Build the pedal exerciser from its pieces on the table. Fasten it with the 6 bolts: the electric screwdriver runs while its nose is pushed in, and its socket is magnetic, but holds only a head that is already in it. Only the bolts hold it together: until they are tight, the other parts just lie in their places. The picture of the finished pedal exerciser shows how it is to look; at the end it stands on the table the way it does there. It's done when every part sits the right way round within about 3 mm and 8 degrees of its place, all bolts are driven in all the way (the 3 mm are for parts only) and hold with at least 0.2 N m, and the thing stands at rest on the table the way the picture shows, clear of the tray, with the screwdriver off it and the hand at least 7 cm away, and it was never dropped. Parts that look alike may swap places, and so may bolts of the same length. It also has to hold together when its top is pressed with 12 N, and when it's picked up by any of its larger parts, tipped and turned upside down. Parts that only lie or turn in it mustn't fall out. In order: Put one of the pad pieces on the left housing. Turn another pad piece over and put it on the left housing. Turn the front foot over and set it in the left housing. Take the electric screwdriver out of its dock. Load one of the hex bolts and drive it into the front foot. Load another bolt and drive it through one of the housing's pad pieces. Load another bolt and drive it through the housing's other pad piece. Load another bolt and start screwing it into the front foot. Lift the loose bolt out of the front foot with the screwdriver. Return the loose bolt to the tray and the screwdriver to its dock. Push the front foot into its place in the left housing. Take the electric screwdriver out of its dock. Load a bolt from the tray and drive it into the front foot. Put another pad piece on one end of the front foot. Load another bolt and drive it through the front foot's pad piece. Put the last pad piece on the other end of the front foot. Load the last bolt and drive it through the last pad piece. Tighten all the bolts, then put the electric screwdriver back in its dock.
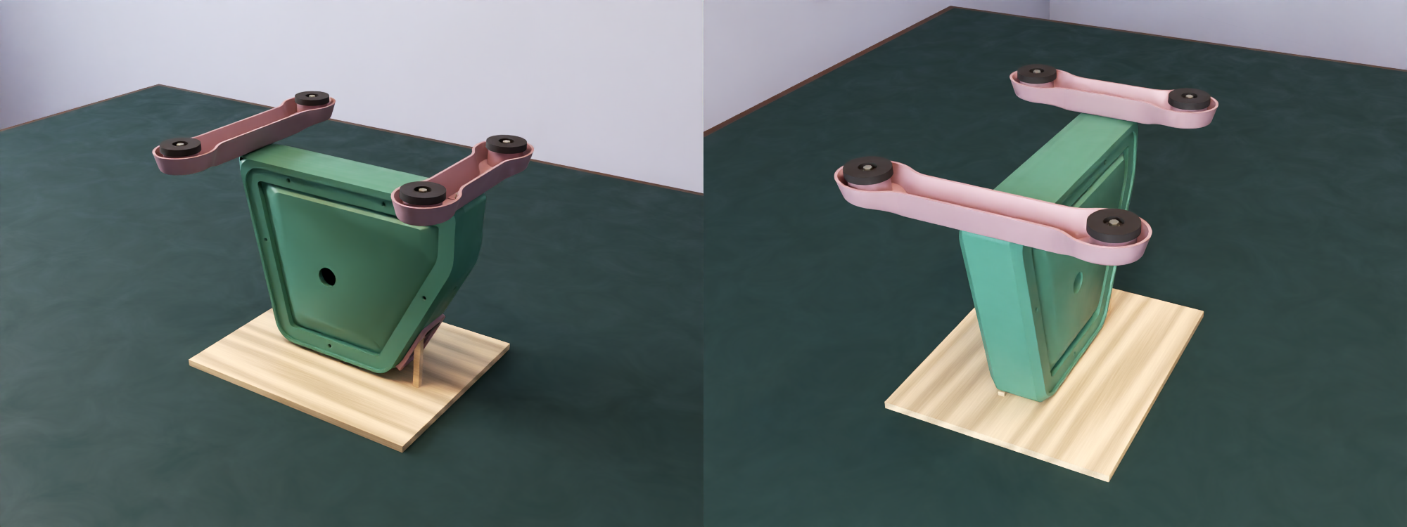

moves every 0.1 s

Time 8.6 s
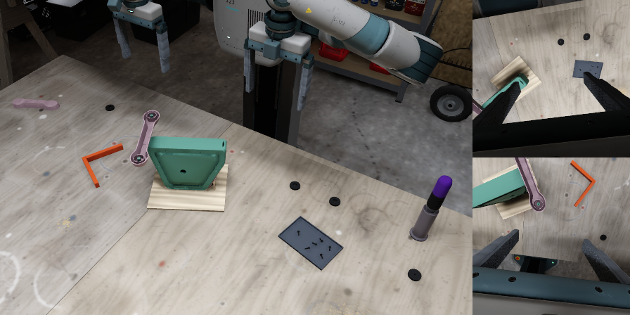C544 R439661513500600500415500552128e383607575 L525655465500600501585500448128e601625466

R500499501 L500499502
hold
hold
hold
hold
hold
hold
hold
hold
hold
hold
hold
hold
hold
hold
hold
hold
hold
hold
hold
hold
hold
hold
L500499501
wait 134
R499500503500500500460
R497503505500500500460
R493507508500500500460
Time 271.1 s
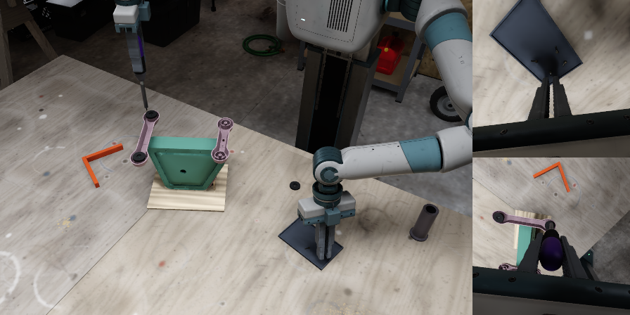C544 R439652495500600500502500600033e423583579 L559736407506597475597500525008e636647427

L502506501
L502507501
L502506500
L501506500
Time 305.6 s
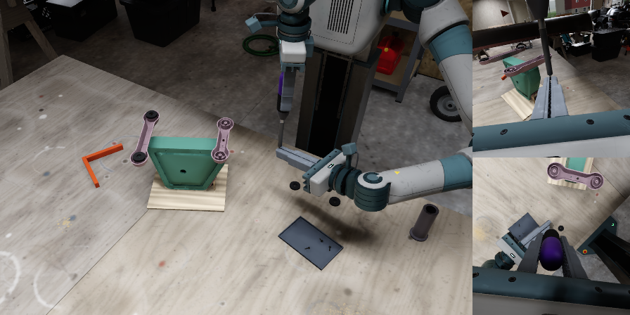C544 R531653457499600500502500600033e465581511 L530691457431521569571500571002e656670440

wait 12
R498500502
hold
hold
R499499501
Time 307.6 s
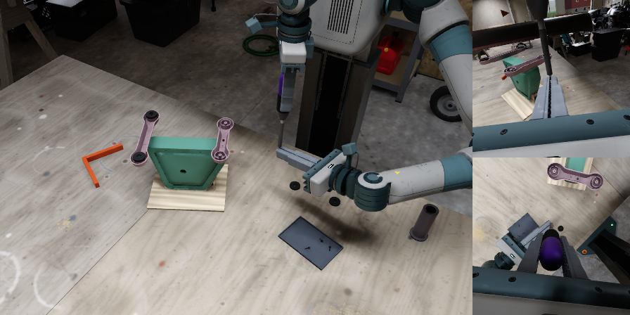C544 R531653456499600501502499600033e466581511 L530691456431521569571500571002e656670440

R501498504
hold
R499499504
R499499503500494499500
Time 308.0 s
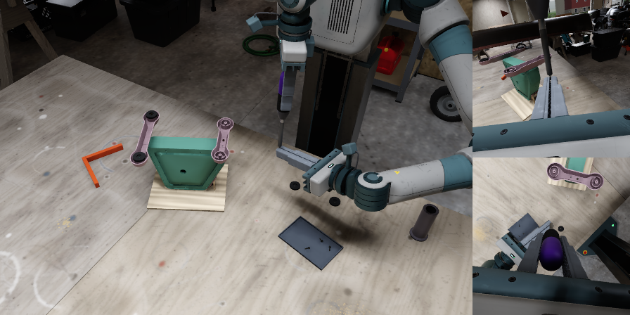C544 R531653457499600499502501600033e465581511 L530691457431521569571500571002e656670440

R499499502500487499500
R500499501500480499500
R500499501500476499500
R500499502500475499500
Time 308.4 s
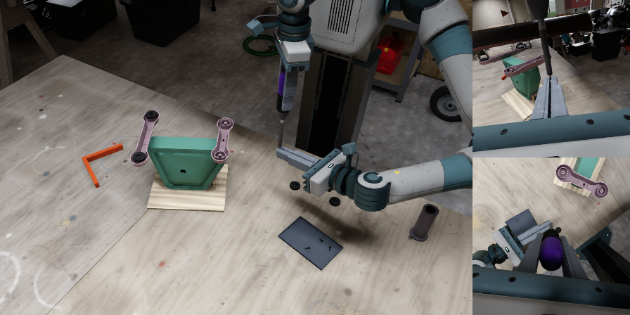C544 R531653457499600500481500598033e465582511 L530691457431521569571500571002e656670440

R500500502500474499500
R500500502500474500500
R501499502500474500500
R501499502500474500500
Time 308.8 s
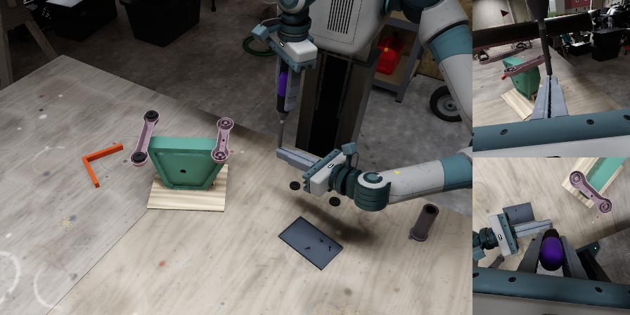C544 R531653457499600500455500589033e464585510 L530691457431521569571500571002e656670440

R501500502500475499500
R500500502500475499500
R500499501500475499500
R499499501500474499500
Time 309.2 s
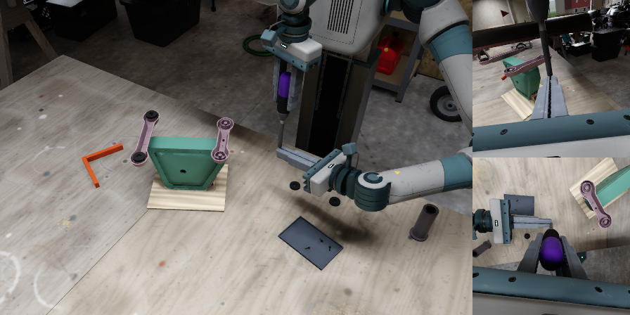C544 R531653457499600500432500573033e464587509 L530691457431521569571500571002e656670440

R500499501500474499500
R500498502500474499500
R500498502500475499500
R500498502499475499500
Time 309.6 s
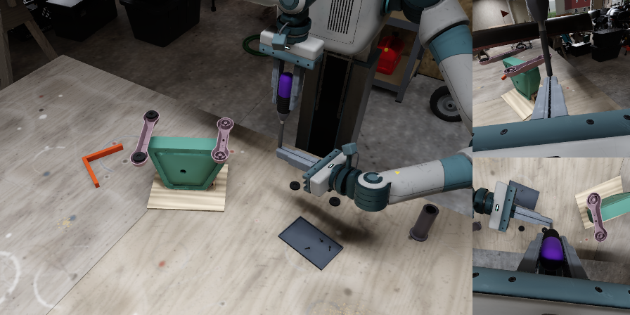C544 R531653457499600500414499552033e463590509 L530691457431521569571500571002e656670440

R500499502500475499500
R501499502500474499500e499506499
R501499502500474499500 Le498498498
R501499502500480499500
